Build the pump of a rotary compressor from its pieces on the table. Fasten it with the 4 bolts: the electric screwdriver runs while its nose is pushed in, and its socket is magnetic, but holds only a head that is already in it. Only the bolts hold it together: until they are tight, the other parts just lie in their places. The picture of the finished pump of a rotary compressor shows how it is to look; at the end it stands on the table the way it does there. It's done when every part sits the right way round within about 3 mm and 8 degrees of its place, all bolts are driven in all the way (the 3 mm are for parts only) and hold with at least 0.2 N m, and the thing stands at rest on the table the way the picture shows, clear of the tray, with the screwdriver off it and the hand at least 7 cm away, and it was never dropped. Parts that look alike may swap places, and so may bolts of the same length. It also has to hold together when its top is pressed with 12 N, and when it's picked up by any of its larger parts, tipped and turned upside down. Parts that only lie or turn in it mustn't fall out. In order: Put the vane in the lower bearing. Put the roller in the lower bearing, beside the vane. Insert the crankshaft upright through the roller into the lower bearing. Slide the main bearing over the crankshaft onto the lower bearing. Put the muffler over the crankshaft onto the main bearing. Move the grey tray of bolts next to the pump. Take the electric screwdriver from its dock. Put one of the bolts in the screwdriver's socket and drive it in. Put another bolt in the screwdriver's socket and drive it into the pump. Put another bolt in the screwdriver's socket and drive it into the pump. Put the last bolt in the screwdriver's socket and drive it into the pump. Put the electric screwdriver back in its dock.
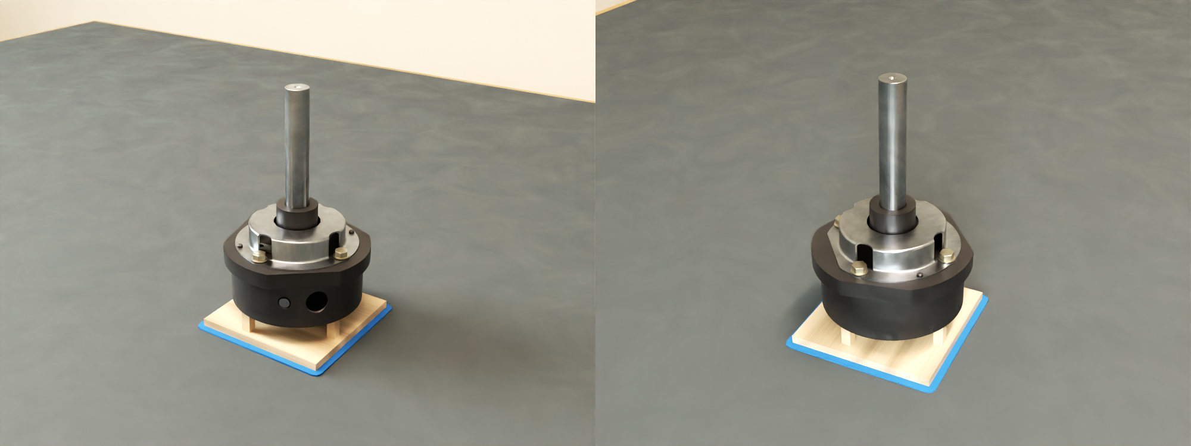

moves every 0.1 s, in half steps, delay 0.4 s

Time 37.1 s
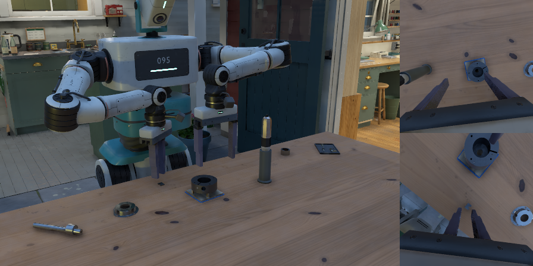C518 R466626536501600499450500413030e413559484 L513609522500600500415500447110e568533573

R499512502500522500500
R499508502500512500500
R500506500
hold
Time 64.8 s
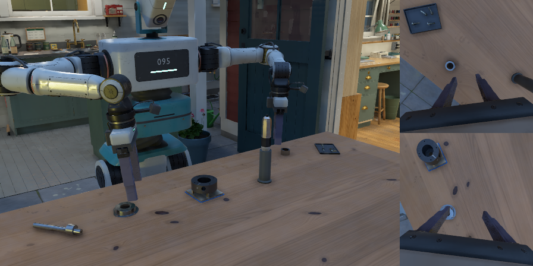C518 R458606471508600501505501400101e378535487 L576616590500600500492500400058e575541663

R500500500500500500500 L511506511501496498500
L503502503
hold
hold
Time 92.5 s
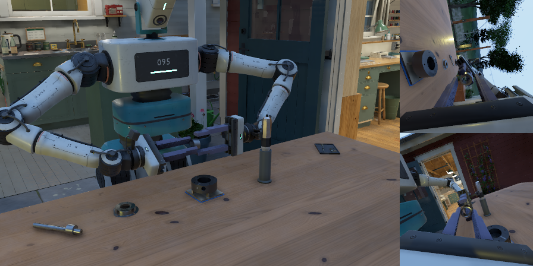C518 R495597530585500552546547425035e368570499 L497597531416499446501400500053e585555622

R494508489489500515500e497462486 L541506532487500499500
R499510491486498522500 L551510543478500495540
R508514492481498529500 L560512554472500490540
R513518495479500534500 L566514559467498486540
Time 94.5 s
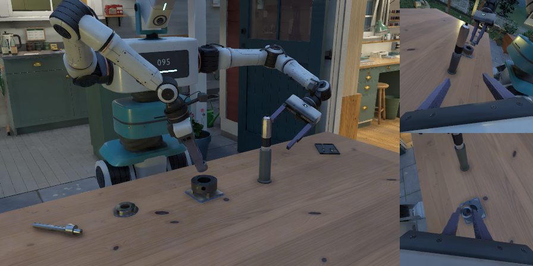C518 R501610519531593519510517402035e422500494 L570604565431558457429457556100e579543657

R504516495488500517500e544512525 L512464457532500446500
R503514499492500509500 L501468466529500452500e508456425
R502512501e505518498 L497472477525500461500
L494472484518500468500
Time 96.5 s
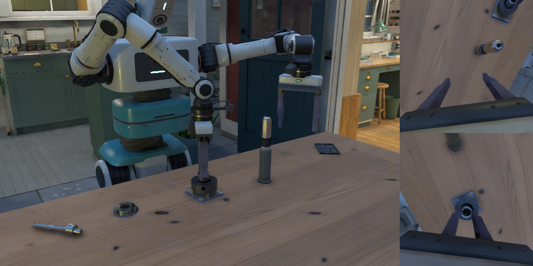C518 R503617517500600499508499400035e447501506 L581591547499600499411500546100e585526623

R499508502
R499508502e497516488
R499510502
R499512502 L500500500
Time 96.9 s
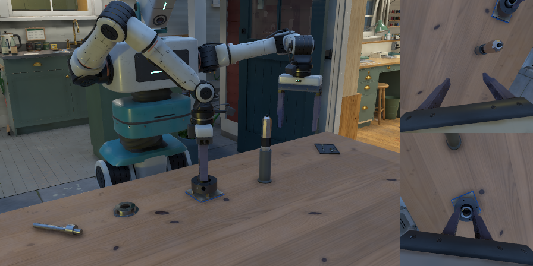C518 R503619517500600499507499400035e448503504 L581591547500600499411500546100e585526623

R499510502
R500500500500500500500
R499500502
hold
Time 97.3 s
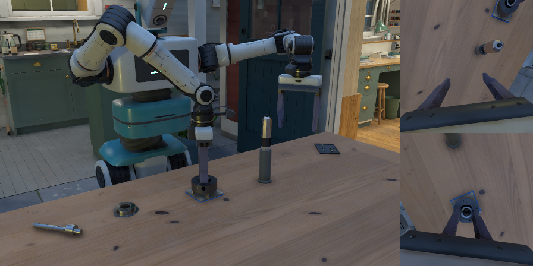C518 R503621517500600499507499400035e448505503 L581591547500600499411500546100e585526623

hold
hold
hold
hold
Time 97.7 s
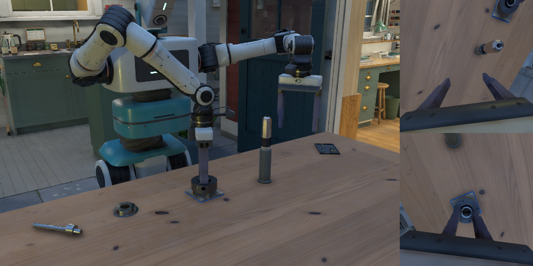C518 R503621517501600499507499400035e448505503 L581591547500600499411500546100e585526623

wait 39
R499500502502500501514
R499500502502500501507
hold
hold
R499500502
R500498500
R501492498
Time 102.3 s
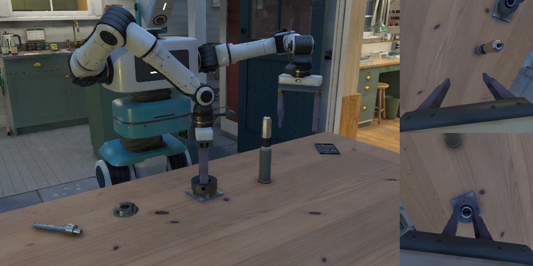C518 R503621517500600499507499400035e448506503 L581591547500600499411500546100e585526623

R499486497500502500500
R496480494500506500500
R487478490500518500500
R475480483500528500505e473484493
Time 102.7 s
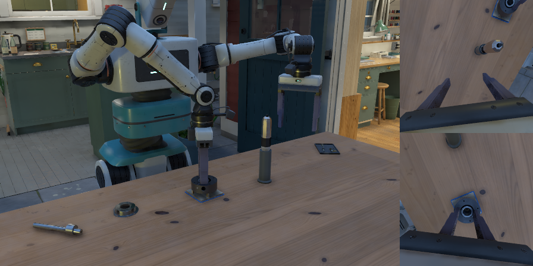C518 R503621517500600500508500400042e447505503 L581591547500600499411500546100e585526623

R459488478500540500500e456496477
R448494474500552500500e440508462
R441500470500560500500e432518456
R440502468500562500497e429526457
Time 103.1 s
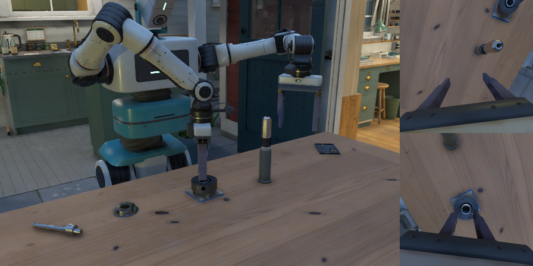C518 R502617516500600500501500400042e445503502 L582591547500600499411500546100e585526623

R442504469499562502500e426534460
R442504467499564502500e422538464
R442504467500564500500e423534472
R442506467500564500500e426530479
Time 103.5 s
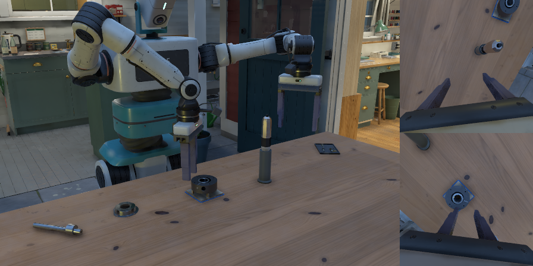C518 R491616510501600499464500407047e432504495 L581591547500600499411500546100e585526623

R442508469500564500500e426534484
R443506469499562502500e428530491
R443504469499562502500e428532495
R440504468500564500500
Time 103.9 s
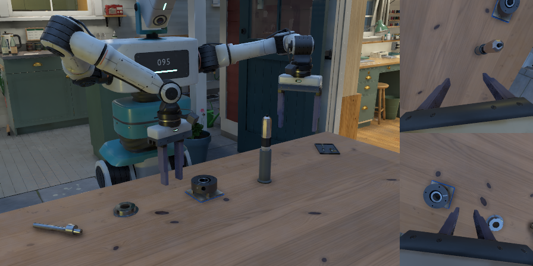C518 R478616503500600499425500434044e415511487 L582591547500600499411500546100e585526623

R441504466500564500500e424532505
R442504467499562502500
R442506467501562503500
R443506465500562500500e435532516
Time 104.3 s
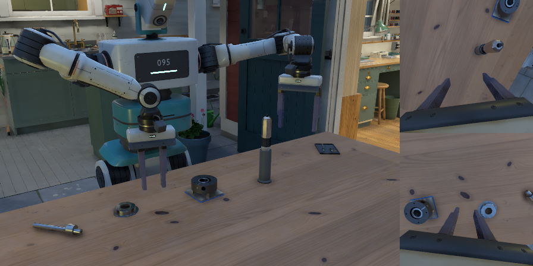C518 R464618495500600499401500483044e394520485 L582591547500600499411500546100e585526623

R441506464500564500500
R438506467499564502500
R439504470499562502500
R438504472500562500500
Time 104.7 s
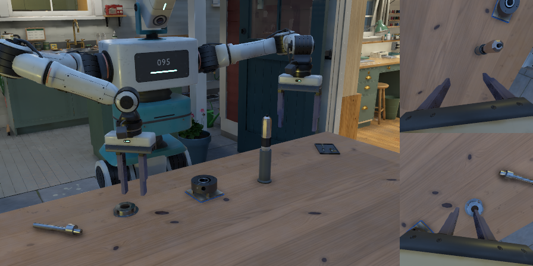C518 R452619488500600500403500525044e382524487 L582591547500600499411500546100e585526623

R439504470500562500500e447528532
R442502467499562502500
R442502467499562502500
R442504469499564502500
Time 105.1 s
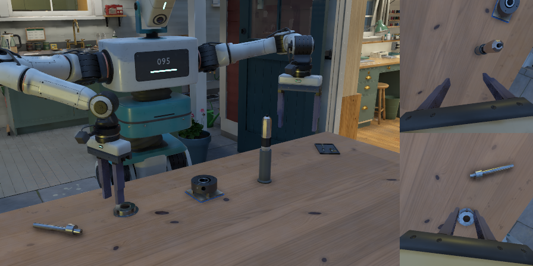C518 R439620481500600500427500568044e368530492 L582591547500600499411500546100e585526623

R441506470500562500500
R442502469500560500500
R449502472500556500500
R458502476499546502500
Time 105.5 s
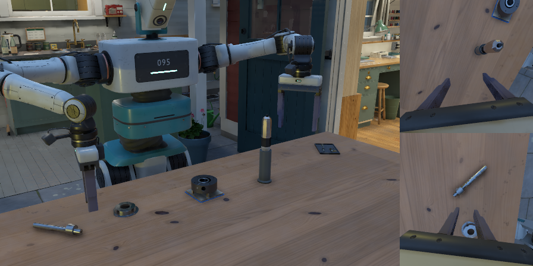C518 R424620473500600500473500596044e355536501 L582591547500600499411500546100e585526623

R468502482499534502500
R479500489500522500500
R487500495500512500500
hold
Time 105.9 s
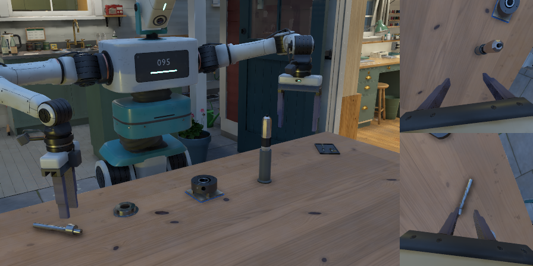C518 R413621467500600500513500599044e350538506 L581591547500600499411500546100e585526623

hold
hold
hold
hold
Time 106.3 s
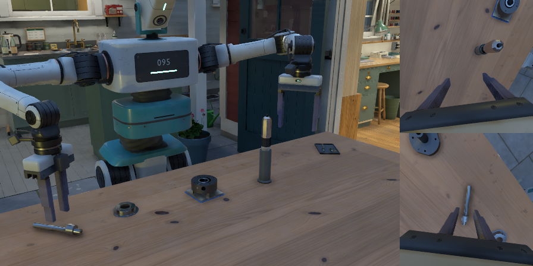C518 R408621464500600500531500595044e348539508 L581591547500600499411500546100e585526623

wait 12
R500502500500500500488
R503522499
R507548499500498500500
R507554499
R503542499500498500500
R501522498
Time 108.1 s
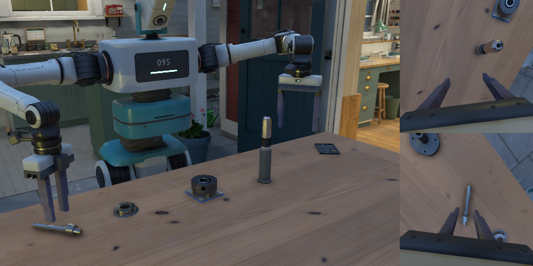C518 R408621464500600500531500595044e348539508 L581591547500600499411500546100e585526623

hold
R500500500
R500500500500500500468
hold
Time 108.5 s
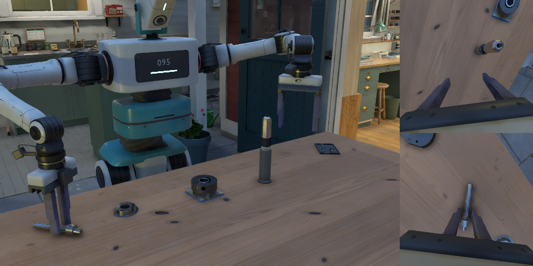C518 R409631464500600500530500595032e351540505 L581591547500600499411500546100e585526623

hold
hold
hold
R500500500
hold
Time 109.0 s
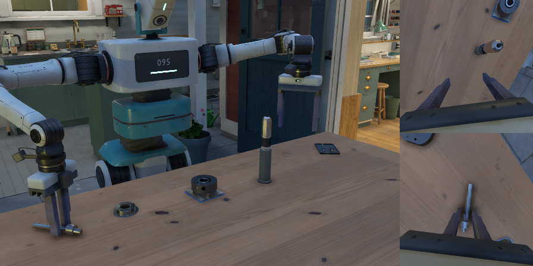C518 R409632464500600500530500595032e351540505 L581591547500600499411500546100e585526623

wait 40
R500498500
R500492500
R500484500
R502476501
R503472503501496498500
R508470506500488496500
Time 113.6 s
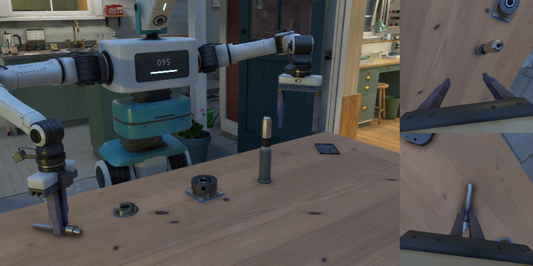C518 R409632464500600500530500595014e351540505 L581591547500600499411500546100e585526623

R516472509501480492500
R527478509502468486500
R532484511502458481500
R536490518499452478500
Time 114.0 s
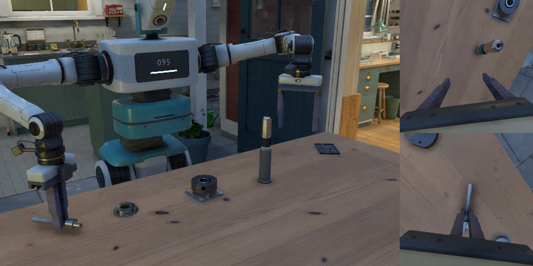C518 R410627465501600501527499596014e350540506 L581591547500600499411500546100e585526623

R541492522495448476500 L497500503500504500460
R541494522494446473500 L491500511500510500460
R541494522492444473500 L482498521500518500460
R541492522490446472500 L471496531500530500460
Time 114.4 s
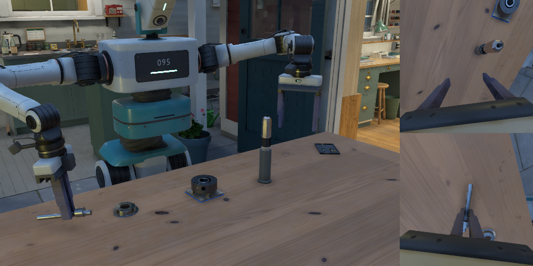C518 R416623467512599503501497600014e348540508 L581591547500600499411500546100e585526623

R541490522486448472500 L458492538500542500468
R539488521484448471500 L442488540500552500500
R539488521482448471500 L430486536500558500500
R541492522479450472500 L426486525502560501500
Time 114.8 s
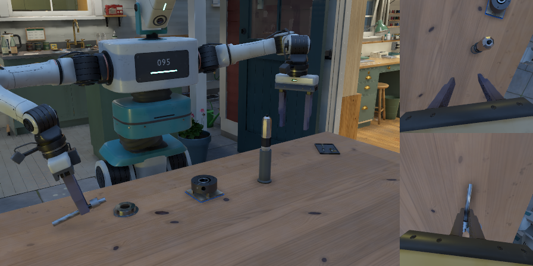C518 R426622472532594507456508589014e345541512 L577590552500600499419500559060e585527627

R543492522478452471500 L425484512502562501500e499484487
R543490521474454469500 L425482498501562503500
R542490520472454469500 L424482485501562503500
R539492521472456469500 L422482473502562501500
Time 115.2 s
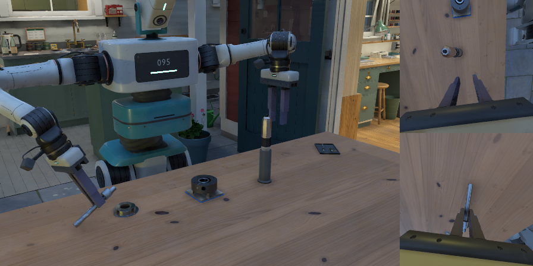C518 R434620476547588510432529567014e344542513 L565588559500600499446501584038e585528632

R540492519470458468500 L423482465500562500500
R539490521467460466500 L427484462499562502500e485472428
R539488521464460467500 L430488459501562503500
R538486518462462466500 L431490453499562502500
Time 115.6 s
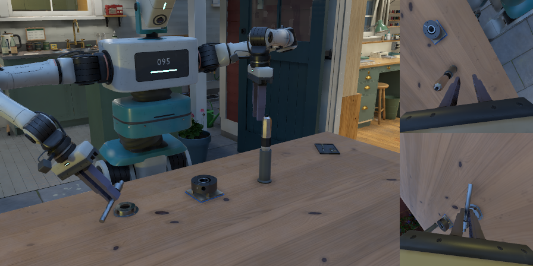C518 R444618482564576513424559528014e344542514 L546583557500600500497500600038e584522621

R538488518462464466500 L432492449499562502500
R537490520460468466500 L435494448500560500500
R539490521458470467500 L439494450499560502500
R538488523456472466500 L441494451499562502500
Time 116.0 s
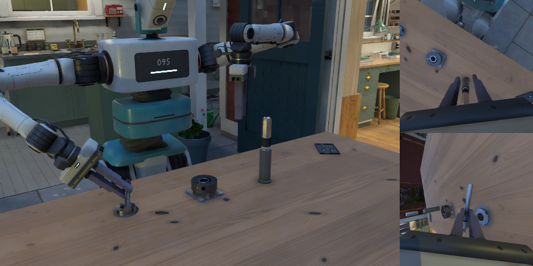C518 R453615486577562516439578488014e344543513 L530580547500600500544500590038e580517604

R539486521456474466500 L442496452497562501500
R537488520454476465500 L447500451497562501500
R537488520452478464500 L451502451497562501500
R536488522452480464500 L449504450500562500500
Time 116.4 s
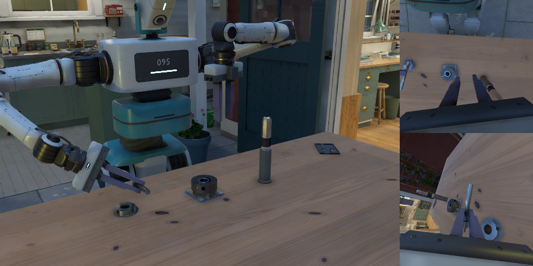C518 R461614490586549518463582456014e346543511 L518579538499600501576500565038e575516590

R536488522452484464500 L447504451500562500500
R535488519450486464500 L446506453497562501500
R535488519450488464500e526530481 L448508454497562501500e453506456
R539486521450492464500 L451510453499562502500
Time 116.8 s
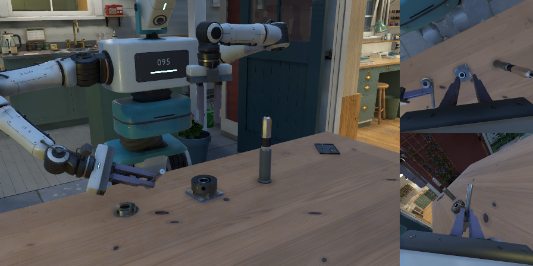C518 R469611495593531520493566426014e350546507 L507579527500600501598500522038e566517576

R535488519453496467500 L455512453499562502500
R528490516462496473500 L459512454497560501500
R521492511470498479500 L462514458498554499500
R514494508478500484500 L467518466498546499500
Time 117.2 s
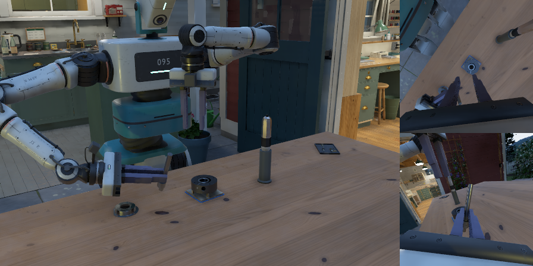C518 R477609500597512521516534407014e355552502 L495580517500600501597501475038e555519564

R506496507487500490500 L473526476497534501500
L485534485497522501500
L493540491500512500500
R500500500 L495542496
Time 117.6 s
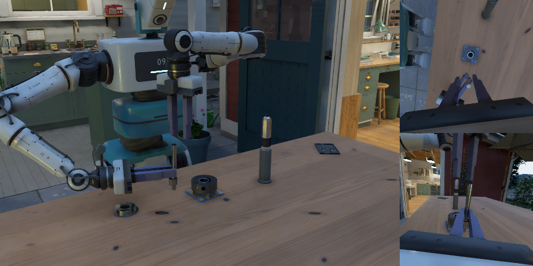C518 R483607503598498521521502402014e360561501 L485584506500600502575501433038e541523555

L497542497
L500536500
L500526500
L500518500
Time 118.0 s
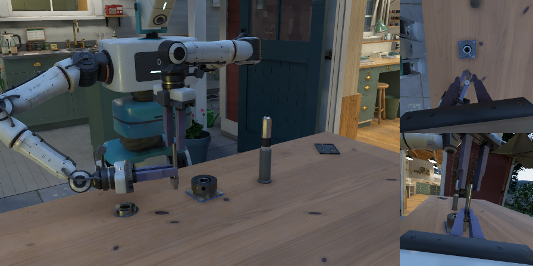C518 R483607503598497521521500402014e360562501 L483591504500600502567501426038e539527553

L500510500
hold
hold
hold
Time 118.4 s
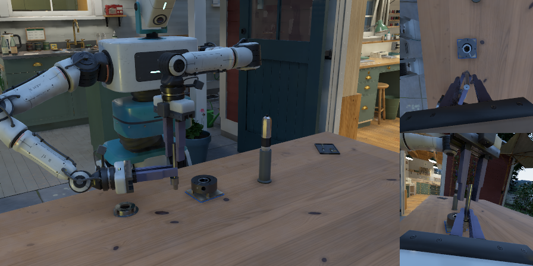C518 R483607503598497521521500402014e360562501 L483599504500600501567501426038e539531552

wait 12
L500502500
L498508499
L496514498
L497514497
L499510497
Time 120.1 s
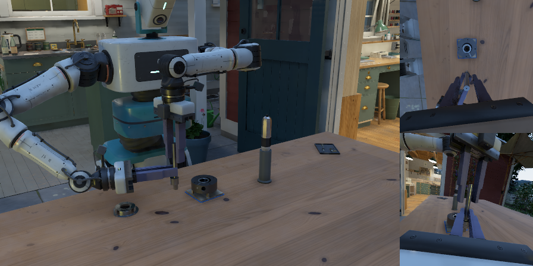C518 R483607503598497521521500402014e360562501 L483599503500600501567501426038e539532552

hold
hold
L502500501498500499462
hold
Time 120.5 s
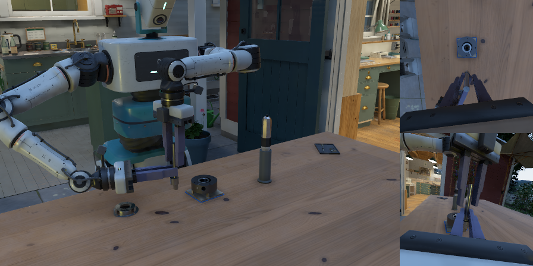C518 R483607503598497521521500402014e360562501 L482602503500600501567501426038e538533552

hold
hold
hold
hold
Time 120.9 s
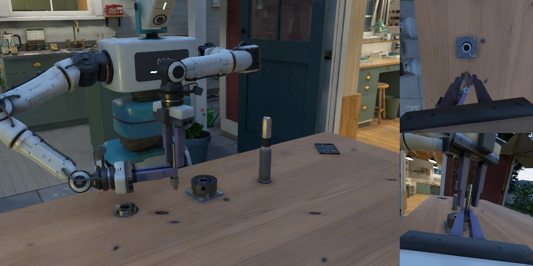C518 R483607503598497521521500402014e360562501 L482602503500600500567500426030e539533552

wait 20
R500500500500500500531
hold
hold
hold
hold
hold
hold
hold
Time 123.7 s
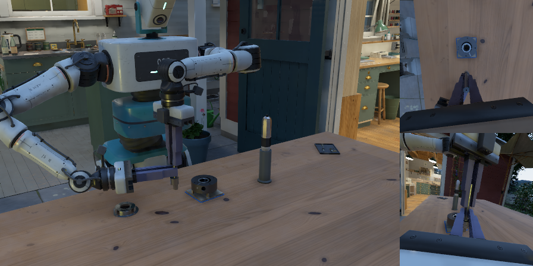C518 R483607503598497521521500402020e360562501 L482602503500600500567500426014e539533552

R486500498500500500540 L504496502500498500500
R459500494500500500540 L508490506500492500500
R441500490500500500534 L521482513500484500500
R438500487 L534476521500476500500
R455500489 L549472532500466500500
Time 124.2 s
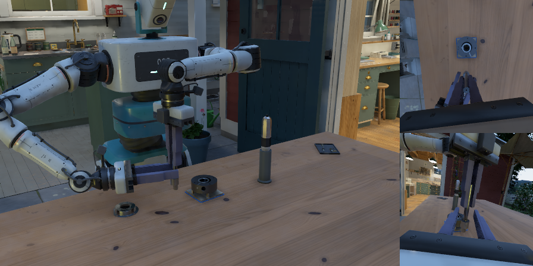C518 R483607503598497521521500402045e360562501 L482602503500600501567500426014e539533552

R480500496 L560476543502458501500
L561488546502456501500
L553504540500460500500
R500500500 L537514531501470498500
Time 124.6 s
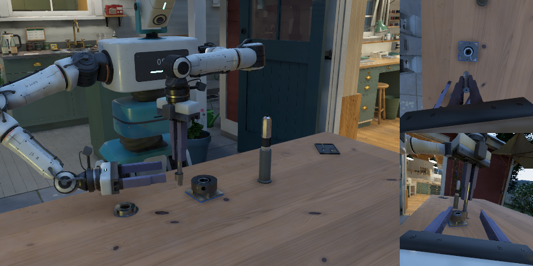C518 R471607500598498521521500402085e354556505 L488599507500600500577500437014e547530557

L524522519503480499500
L514524508502488501500
L508524501
L503518499
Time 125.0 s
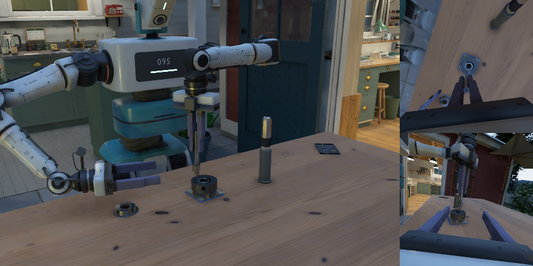C518 R470607500598497521521500402100e353556505 L500597516500600500593500463014e559529565

L501510498
L500506500
hold
hold
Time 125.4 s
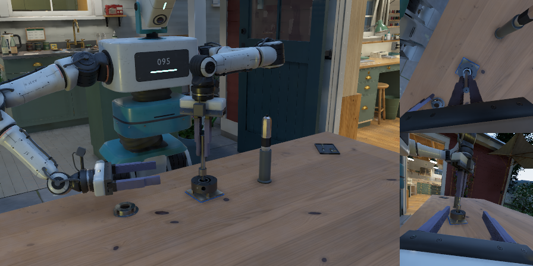C518 R470607500598497521521500402100e353556505 L503602518499600501596501471014e560532566

hold
hold
hold
hold
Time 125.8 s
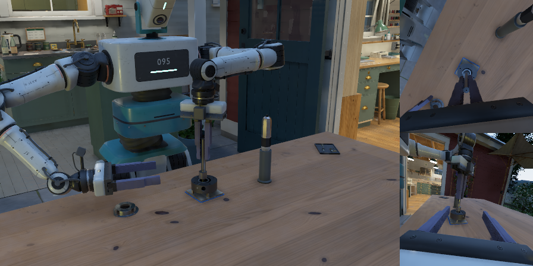C518 R470607500598497521521500402100e353556505 L503604517500600501596501470014e560533566

hold
L500498500
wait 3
L502500501495500502500
L503502503490500504500
L505502504488500508500
L503502503488500508500
L503504503488500508500
L502504505490500509500
L502504505493500506500
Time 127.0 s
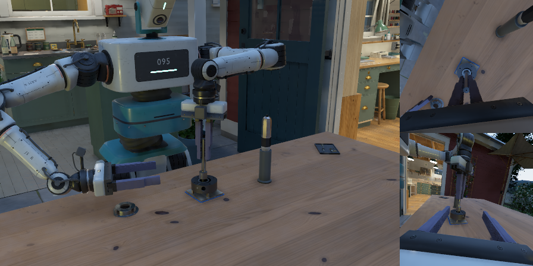C518 R470607500598497521521500402100e353556505 L504604518498600497596501470014e563533568

L500506504
L499506502
L499504502
L501502503
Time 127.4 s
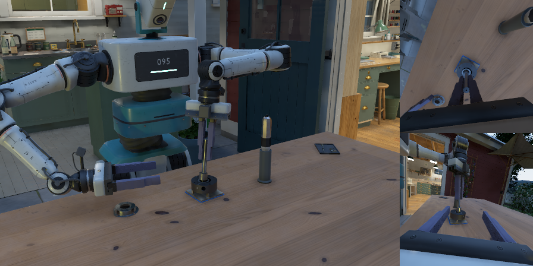C518 R470607500598497521521500402100e353556505 L504605519492599488595504470014e569535574

L502502505
L502502505
L501502503503500499500
L500502500506500496500
